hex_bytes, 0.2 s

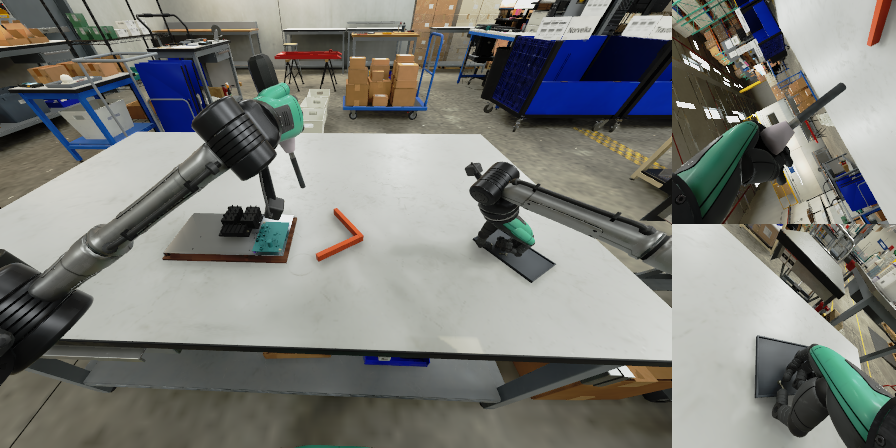R 383 431 363, -5 100 0, 100 5 -2, 4, tips 18 33 106, 18 61 108, 6 44 74, -10 40 66, -21 39 59. L -134 151 438, -60 22 77, -79 2 -62, 0, tips 15 -62 116, 21 -47 118, 4 -29 113, -9 -36 73, -23 -36 70. Base. Head 2 29. Camera 433, 0 69 73, 100 1 0

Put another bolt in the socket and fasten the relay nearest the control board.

800800800800800800F4B80080080080080080080080080080080080080080080087C6AB6357A683675CFE7800800800800800800800800800800800800800800800800800800800800
